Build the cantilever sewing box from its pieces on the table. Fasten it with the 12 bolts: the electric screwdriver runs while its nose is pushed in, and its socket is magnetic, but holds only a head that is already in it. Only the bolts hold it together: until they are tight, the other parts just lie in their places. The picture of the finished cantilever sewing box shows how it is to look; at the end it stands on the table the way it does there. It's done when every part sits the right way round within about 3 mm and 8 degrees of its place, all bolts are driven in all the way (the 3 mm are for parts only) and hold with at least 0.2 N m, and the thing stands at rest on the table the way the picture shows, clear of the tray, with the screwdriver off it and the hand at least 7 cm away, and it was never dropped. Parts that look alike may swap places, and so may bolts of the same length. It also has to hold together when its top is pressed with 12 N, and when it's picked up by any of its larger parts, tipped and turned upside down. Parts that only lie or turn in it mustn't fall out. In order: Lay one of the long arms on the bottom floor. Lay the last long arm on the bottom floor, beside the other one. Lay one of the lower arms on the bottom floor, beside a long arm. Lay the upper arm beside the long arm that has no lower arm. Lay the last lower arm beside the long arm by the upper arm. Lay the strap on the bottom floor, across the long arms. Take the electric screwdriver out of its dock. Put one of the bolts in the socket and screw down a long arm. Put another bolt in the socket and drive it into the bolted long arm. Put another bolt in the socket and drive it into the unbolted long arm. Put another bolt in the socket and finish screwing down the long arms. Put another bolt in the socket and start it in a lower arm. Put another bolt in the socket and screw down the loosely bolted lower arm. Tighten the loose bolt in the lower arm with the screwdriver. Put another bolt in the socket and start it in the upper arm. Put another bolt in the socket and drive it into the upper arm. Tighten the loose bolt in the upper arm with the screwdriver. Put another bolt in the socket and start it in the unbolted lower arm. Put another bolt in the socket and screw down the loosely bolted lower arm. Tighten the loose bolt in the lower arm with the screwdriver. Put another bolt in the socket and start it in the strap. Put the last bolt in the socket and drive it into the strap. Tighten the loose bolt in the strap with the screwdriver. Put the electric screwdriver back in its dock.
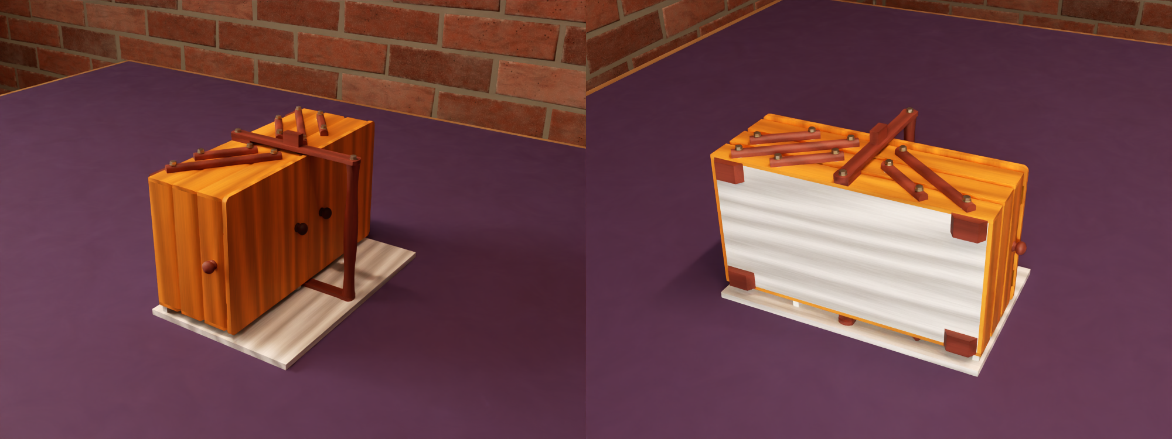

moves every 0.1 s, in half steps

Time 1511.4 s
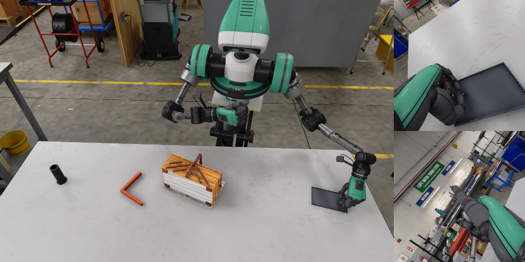C543 R552653453589479540538487408000t568594579i522533567m505530559r489528554l473534566e469716519 L658756409480598504515499599002t518465606i518441608m506457574r490460566l478461559e651725509

L508488502500466500500t501492496i502508496l501500497
L506492501499478498500t500492496i501507496m500500497r500500497
L503498501499490498500t499503502i499496502m500500502r500500502l500500502
Lr500500502l500500502
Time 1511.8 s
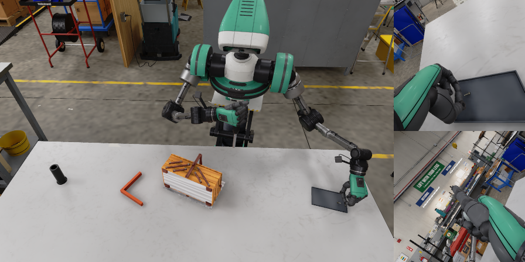C543 R552653453589479540538487408000t568594579i522533567m505530559r489528554l473534566e469716519 L660755409480598499497500600000t518460604i519446605m506457571r490460563l479461557e650727512

Lr500500502
Lm500500501r500500501l500500501
hold
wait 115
L497508499500504500500
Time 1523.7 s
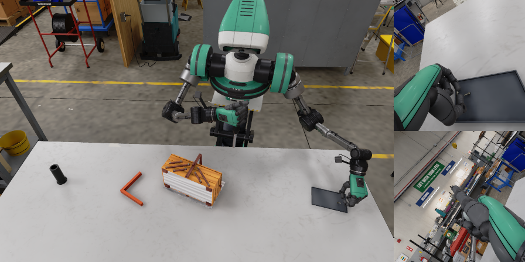C543 R552653453589479540537487408000t568594579i522533567m505530559r489528554l473534566e469716519 L660755409480598499497500600000t517464606i519442608m506457574r490460566l479461560e650727512

L494518499500508500500
L493528500501512502500
L493530500500512500500
L496524500500508500500
